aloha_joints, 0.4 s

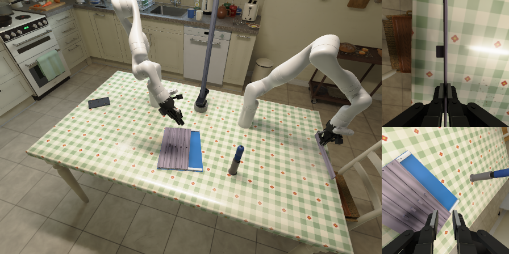R joints -9 21 -38 116 -32 34 151, 398 -30 981, 4 57 -82, 45 72 52, 24. L joints -47 36 40 101 -29 53 92, 193 765 881, 0 0 -100, 13 -99 0, 3. Camera 1116 223 1705, -68 -18 -71, -29 96 4
[-0.820, 0.635, 0.698, 1.770, -0.501, 0.924, 1.600, 0.04, -0.149, 0.368, -0.661, 2.016, -0.552, 0.588, 2.642, 0.28]

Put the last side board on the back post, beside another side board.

[-0.697, 0.512, 0.809, 1.763, -0.378, 1.099, 1.377, 0.00, -0.048, 0.316, -0.548, 2.049, -0.633, 0.566, 2.218, 0.28]
